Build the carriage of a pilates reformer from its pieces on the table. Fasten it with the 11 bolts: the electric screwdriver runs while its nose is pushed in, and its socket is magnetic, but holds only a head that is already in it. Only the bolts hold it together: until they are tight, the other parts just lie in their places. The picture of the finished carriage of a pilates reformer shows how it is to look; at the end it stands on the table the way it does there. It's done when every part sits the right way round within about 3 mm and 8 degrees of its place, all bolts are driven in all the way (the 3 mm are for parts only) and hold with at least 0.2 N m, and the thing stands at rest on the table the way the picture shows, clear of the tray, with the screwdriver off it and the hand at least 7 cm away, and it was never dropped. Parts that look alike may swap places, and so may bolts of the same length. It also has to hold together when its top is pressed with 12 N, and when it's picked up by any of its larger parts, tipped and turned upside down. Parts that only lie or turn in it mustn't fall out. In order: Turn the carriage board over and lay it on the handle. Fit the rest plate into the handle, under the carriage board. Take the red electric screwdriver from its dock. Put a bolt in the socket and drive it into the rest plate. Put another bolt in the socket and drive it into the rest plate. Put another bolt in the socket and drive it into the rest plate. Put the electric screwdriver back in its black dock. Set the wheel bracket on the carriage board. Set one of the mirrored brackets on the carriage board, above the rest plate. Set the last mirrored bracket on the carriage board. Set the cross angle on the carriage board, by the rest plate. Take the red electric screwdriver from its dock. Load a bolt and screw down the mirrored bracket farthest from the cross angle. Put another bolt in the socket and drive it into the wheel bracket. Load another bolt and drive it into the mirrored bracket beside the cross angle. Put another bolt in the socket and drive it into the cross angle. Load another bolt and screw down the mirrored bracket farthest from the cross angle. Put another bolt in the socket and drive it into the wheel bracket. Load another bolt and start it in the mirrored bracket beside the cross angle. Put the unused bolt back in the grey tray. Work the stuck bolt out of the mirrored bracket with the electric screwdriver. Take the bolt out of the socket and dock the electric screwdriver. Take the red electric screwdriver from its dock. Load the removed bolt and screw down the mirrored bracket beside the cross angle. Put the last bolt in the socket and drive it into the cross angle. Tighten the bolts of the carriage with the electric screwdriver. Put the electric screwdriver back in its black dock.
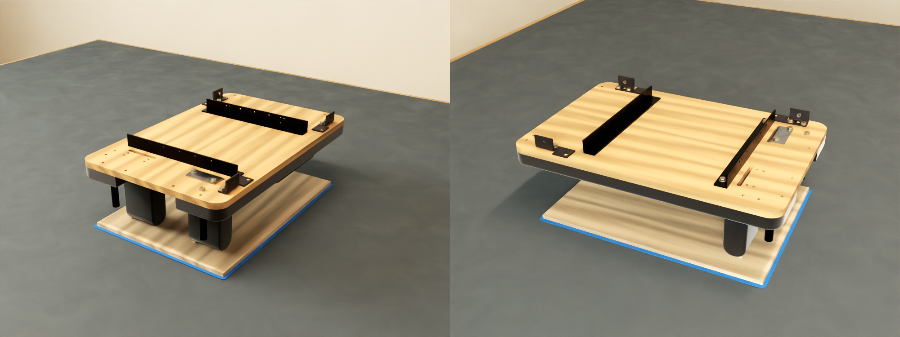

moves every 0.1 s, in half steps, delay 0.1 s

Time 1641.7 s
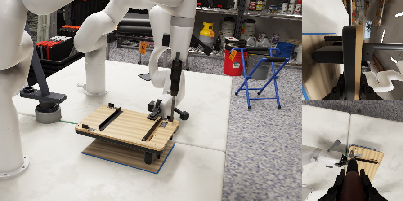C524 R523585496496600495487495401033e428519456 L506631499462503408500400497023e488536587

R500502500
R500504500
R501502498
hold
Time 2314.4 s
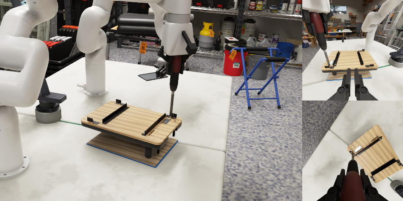C524 R523583504502600497410500457033e417533500 L513603548451518415413499550008e468518606

R500504500
R500506500
R500504500
hold
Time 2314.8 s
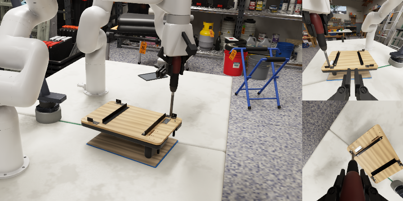C524 R523584504502600497410500457033e417534500 L513603548451518415413499550008e468518606

R498502499
hold
hold
hold
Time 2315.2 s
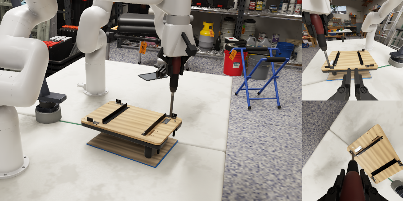C524 R523584504502600497410500457033e416534500 L513603548451518415413499550008e468518606

hold
hold
hold
hold
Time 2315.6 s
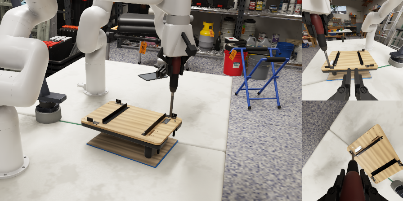C524 R522584504502600497410500457033e416534500 L513603548451518415413499550008e468518606

hold
hold
hold
hold
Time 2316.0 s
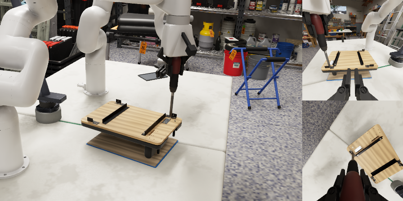C524 R522584504502600497410500457033e416534500 L513603548451518415413499550008e468518606

hold
hold
hold
hold
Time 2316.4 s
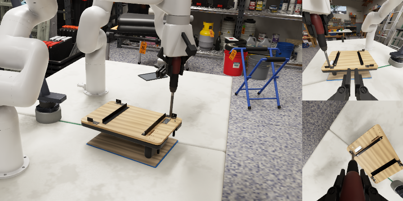C524 R522584504502600497410500457033e416534500 L513603548451518415413499550008e468518606

hold
hold
hold
hold
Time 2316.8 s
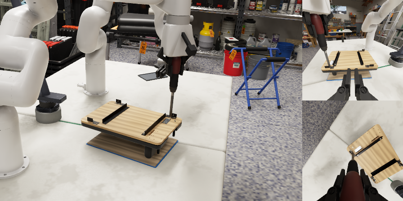C524 R522584504502600497410500457033e416534500 L513603548451518415413499550008e468518606

hold
hold
hold
hold
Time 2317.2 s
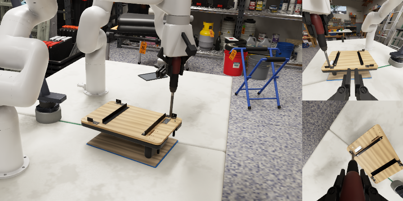C524 R522584504502600497410500457033e416534500 L513603548451518415413499550008e468518606

hold
hold
hold
R502502501
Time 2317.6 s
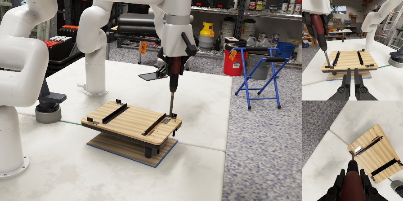C524 R522584504502600497410500457033e416534500 L513603548451518415413499550008e468518606

hold
R503502502
hold
hold
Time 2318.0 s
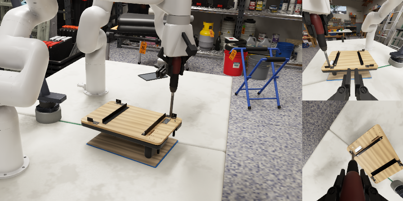C524 R523584504501600497410500457033e417534500 L513603548451518415413499550008e468518606

R500502500500490500500
R500502500500474500500
R500502500502460501500
R500502500502454501500
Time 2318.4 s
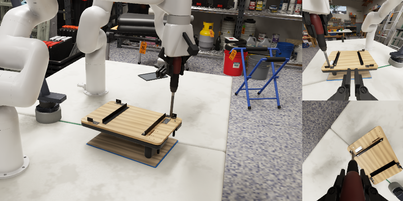C524 R523584504501600497415500447033e417533499 L513603548451518415413499550008e468518606

R499502502500452500500
R499502502501454498500
R501500503502452501500
R503496499502452501500
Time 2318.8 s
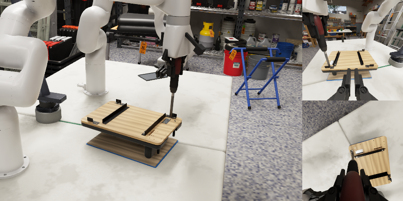C524 R523585504502600497439499421033e416530497 L513603548451518415413499550008e468518606

R500498500503454499500
R500498500503454499500
R500496500502454501500
R500496500502458501500
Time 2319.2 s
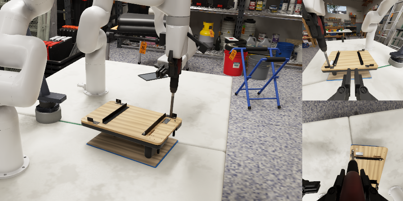C524 R523585503502600499474500404033e416528494 L513603548451518415413499550008e468518606

R499496502502460501500
R500496500502464501500
R500496500502474501500
hold
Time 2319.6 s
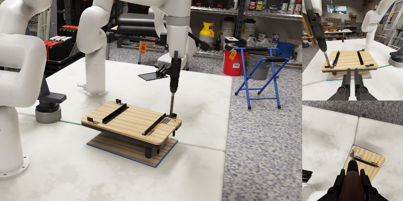C524 R523585503502600500499500400033e416526492 L513603548451518415413499550008e468518606

hold
hold
hold
hold
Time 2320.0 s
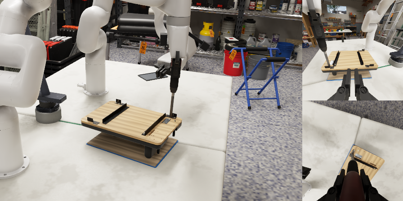C524 R523585503502600500500500400033e416526492 L513603548451518415413499550008e468518606

hold
hold
hold
hold
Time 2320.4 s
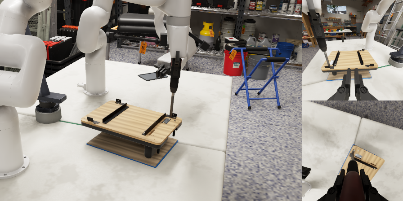C524 R523585503502600500500500400033e416526492 L513603548451518415413499550008e468518606

hold
hold
hold
hold
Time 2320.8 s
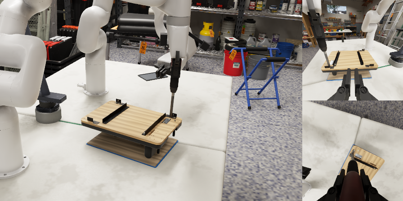C524 R523585503502600500500500400033e416526492 L513603548451518415413499550008e468518606

hold
hold
hold
hold
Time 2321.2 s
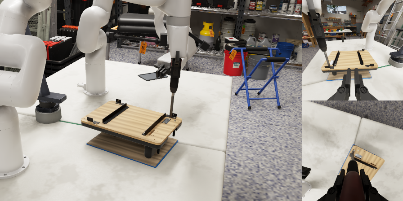C524 R523585503502600500500500400033e416526492 L513603548451518415413499550008e468518606

hold
hold
hold
hold
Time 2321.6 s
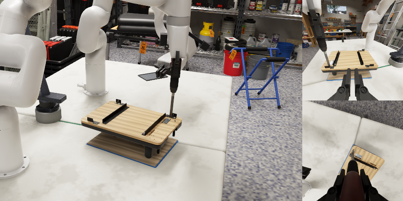C524 R523585503502600500500500400033e416526492 L513603548451518415413499550008e468518606

hold
hold
hold
hold
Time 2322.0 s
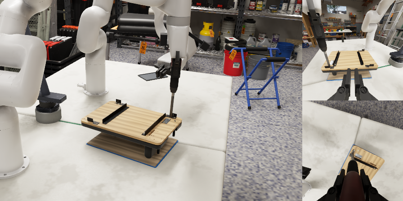C524 R523585503502600500500500400033e416526492 L513603548451518415413499550008e468518606

hold
R500498500
R500500500
R500502500
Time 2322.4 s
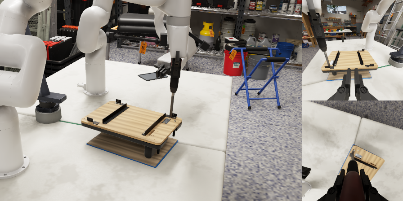C524 R523585503502600500500500400033e416526492 L513603548451518415413499550008e468518606

R499506502
R499510502
R498512499
R498514499
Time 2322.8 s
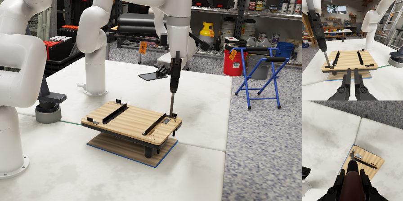C524 R523585503502600500500500400033e416527492 L513603548451518415413499550008e468518606

hold
R500512500
hold
hold
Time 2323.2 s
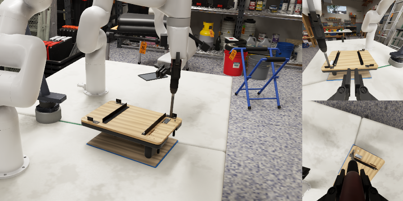C524 R523586503502600500500500400033e416527492 L513603548451518415413499550008e468518606

R497512501
hold
hold
R498512499
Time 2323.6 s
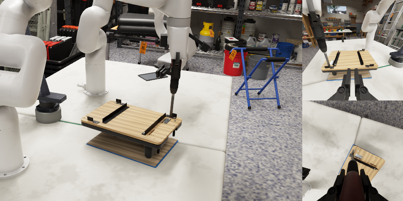C524 R523586503502600500500500400033e416527492 L513603548451518415413499550008e468518606

hold
R497514501
hold
R499512502
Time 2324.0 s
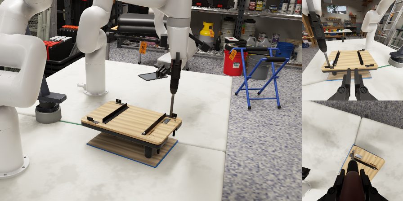C524 R523586503502600500500500400033e416527492 L513603548451518415413499550008e468518606

R499508502
R499504502
R497500501
R498498499
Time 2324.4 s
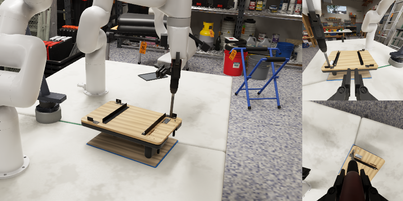C524 R523585503502600500500500400033e416527492 L513603548451518415413499550008e468518606

R498500499
R500500500
hold
hold
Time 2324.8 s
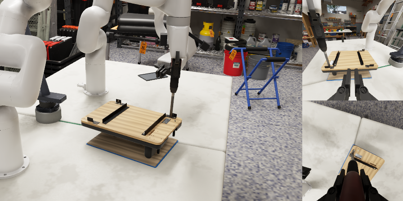C524 R523585503502600500500500400033e416526492 L513603548451518415413499550008e468518606

hold
hold
hold
hold
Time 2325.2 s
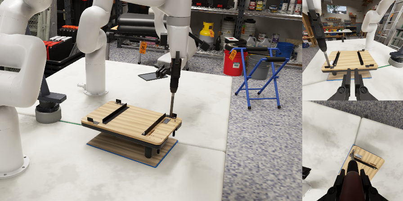C524 R523585503502600500500500400033e416526492 L513603548451518415413499550008e468518606

hold
hold
hold
hold
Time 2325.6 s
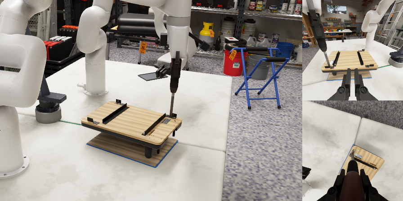C524 R523585503502600500500500400033e416526492 L513603548451518415413499550008e468518606

hold
hold
hold
hold
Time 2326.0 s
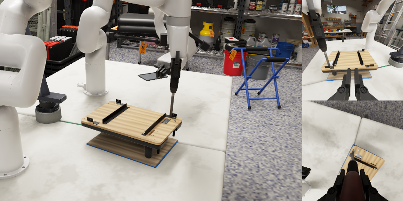C524 R523585503502600500500500400033e416526492 L513603548451518415413499550008e468518606

hold
hold
hold
hold
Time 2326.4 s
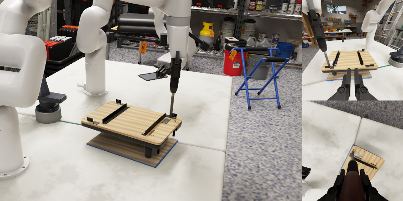C524 R523585503502600500500500400033e416526492 L513603548451518415413499550008e468518606

hold
hold
hold
hold
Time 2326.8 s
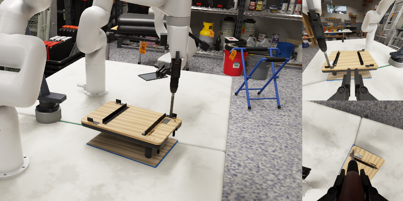C524 R523585503502600500500500400033e416526492 L513603548451518415413499550008e468518606

hold
hold
R500498500
R498494499
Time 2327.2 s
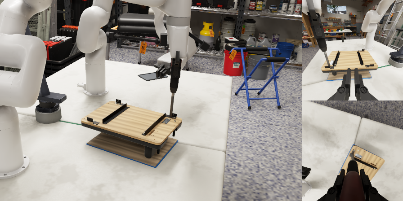C524 R523585503502600500500500400033e416526492 L513603548451518415413499550008e468518606

R498490499
R500486500
R500484500
R500486500
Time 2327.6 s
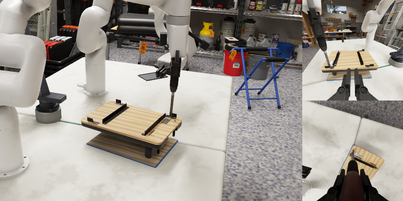C524 R523583503502600500500500400033e416526491 L513603548451518415413499550008e468518606

R500490500
R501492498
hold
hold
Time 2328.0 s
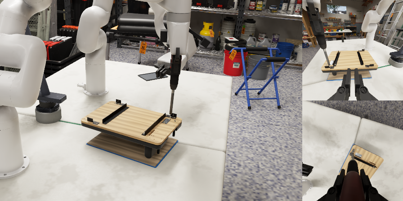C524 R523582503502600500500500400033e416526491 L513603548451518415413499550008e468518606

hold
hold
hold
hold
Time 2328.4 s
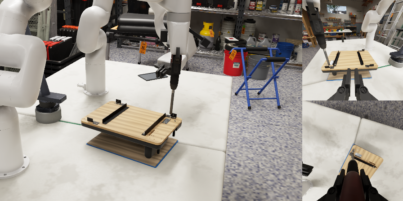C524 R523582503502600500500500400033e416526491 L513603548451518415413499550008e468518606

R500496500
R498490496
R494482490
R486476476
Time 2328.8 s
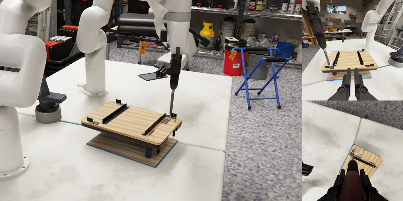C524 R522581503502600500500500400033e416525490 L513603548451518415413499550008e468518606

R478478462501500498500e475476472
R473488455
R474500457
R480512475
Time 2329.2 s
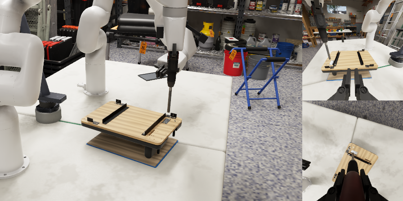C524 R517578494503600501500501400033e410520485 L513603548451518415413499550008e468518606

R488516484
R493518492
R498512496
R500504500
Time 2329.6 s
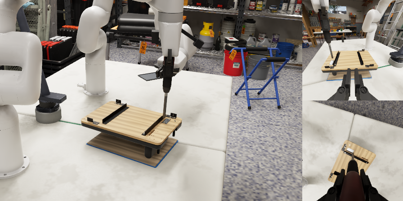C524 R516581491503600501500501400033e408520484 L513603548451518415413499550008e468518606

hold
hold
hold
hold
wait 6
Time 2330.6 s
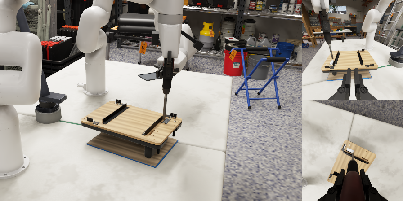C524 R516582491503600501500501400033e408520484 L513603548451518415413499550008e468518606

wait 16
R502500501
R502502501
R503504502
R503506502
R502506501
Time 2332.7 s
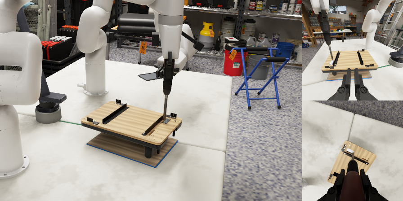C524 R516583492503600501500501400033e408520485 L513603548451518415413499550008e468518606

R500506500
R500506500
R500504500
R500502500
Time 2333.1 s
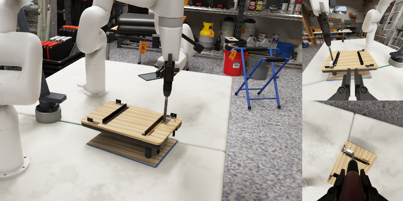C524 R516584492503600501500501400033e409520485 L513603548451518415413499550008e468518606

R498502499
R500500500
hold
R500500500
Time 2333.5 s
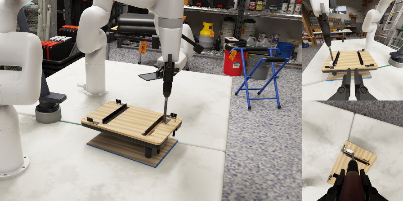C524 R516585492503600501500501400033e409520485 L513603548451518415413499550008e468518606

hold
hold
hold
hold
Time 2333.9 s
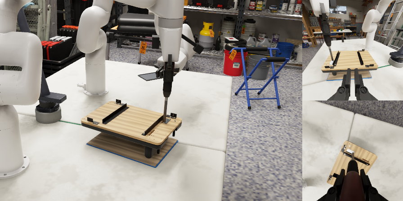C524 R516585492503600501500501400033e408520485 L513603548451518415413499550008e468518606

hold
hold
hold
hold
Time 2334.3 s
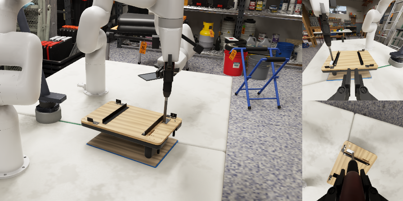C524 R516585492503600501500501400033e408520485 L513603548451518415413499550008e468518606

hold
hold
hold
hold
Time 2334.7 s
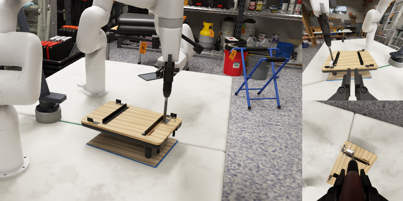C524 R516585492503600501500501400033e408520485 L513603548451518415413499550008e468518606

hold
hold
hold
hold
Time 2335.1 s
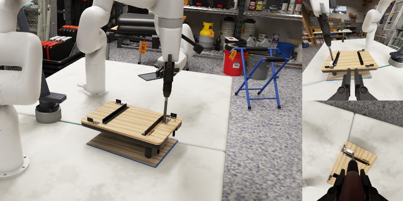C524 R516585492503600501500501400033e408520485 L513603548451518415413499550008e468518606

hold
hold
hold
hold
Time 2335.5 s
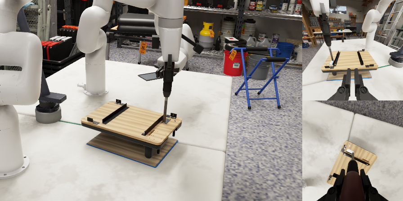C524 R516585492503600501500501400033e408520485 L513603548451518415413499550008e468518606

hold
hold
hold
hold
